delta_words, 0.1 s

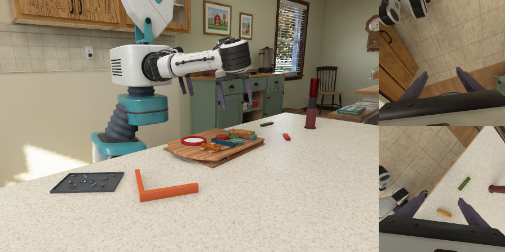R 214 174 1079, 24 96 12, 93 -19 -32, 108. L -12 174 1554, 23 97 12, -45 0 89, 94. Base. Camera 283, 0 25 97, 100 2 0

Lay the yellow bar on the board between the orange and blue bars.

R left 2 near 11 cw 1 L right 9 up 1 near 6 cw 2 B500500451
